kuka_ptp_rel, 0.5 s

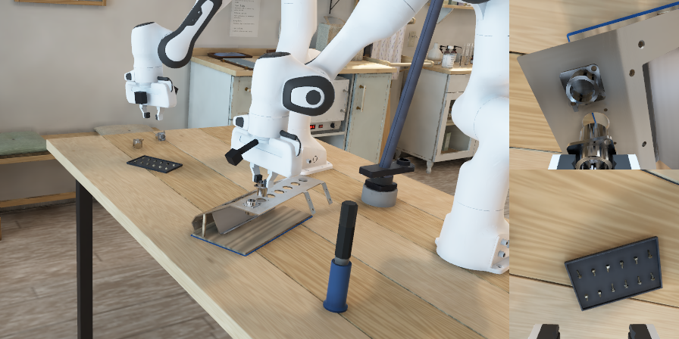R joints -69 7 40 141 -5 41 -43, 459 -578 147, -9 9 -99, -29 95 11, 46. L joints 20 9 12 137 -4 35 -137, 487 92 158, 1 1 -100, 14 -99 -1, 24. Camera 1229 1118 595, -54 -78 -31, -83 55 8

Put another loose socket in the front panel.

R: PTP_REL {A1 -0.13, A2 8.47, A3 -10.59, A4 -7.19, A5 -8.24, A6 -6.52, A7 9.72}
L: GRIP(0.0)
